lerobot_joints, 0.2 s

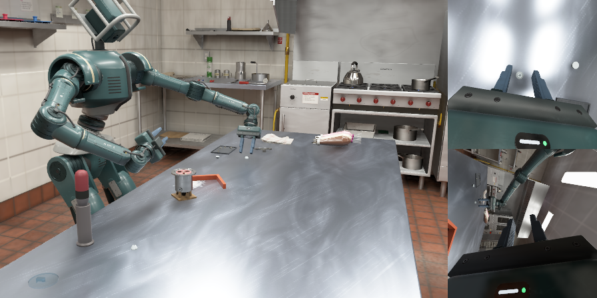R joints 47 63 -86 102 11 61 -74, 358 -117 207, -1 97 25, -48 -23 85, 32. L joints 65 43 -77 28 -66 82 -113, 538 425 38, 1 -51 -86, -100 -1 0, 42. Torso joints 397. Base. Camera 1100 -1589 553, -31 92 -24, 95 32 1
{"right_j1.pos": 47.0, "right_j2.pos": 62.6, "right_j3.pos": -85.6, "right_j4.pos": 102.2, "right_j5.pos": 10.6, "right_j6.pos": 60.8, "right_j7.pos": -73.8, "right_grip.pos": 29, "left_j1.pos": 64.7, "left_j2.pos": 43.3, "left_j3.pos": -77.0, "left_j4.pos": 27.5, "left_j5.pos": -65.5, "left_j6.pos": 82.2, "left_j7.pos": -113.4, "left_grip.pos": 38, "t1.pos": 397.0, "forward.pos": 0.0, "left.pos": 0.0, "turn_left.pos": 0.0}

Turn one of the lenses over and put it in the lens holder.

{"right_j1.pos": 47.0, "right_j2.pos": 62.6, "right_j3.pos": -85.6, "right_j4.pos": 102.2, "right_j5.pos": 10.6, "right_j6.pos": 60.8, "right_j7.pos": -73.8, "right_grip.pos": 29, "left_j1.pos": 64.6, "left_j2.pos": 42.7, "left_j3.pos": -76.9, "left_j4.pos": 26.3, "left_j5.pos": -65.5, "left_j6.pos": 82.3, "left_j7.pos": -114.1, "left_grip.pos": 38, "t1.pos": 397.0, "forward.pos": 0.0, "left.pos": 0.0, "turn_left.pos": 0.0}
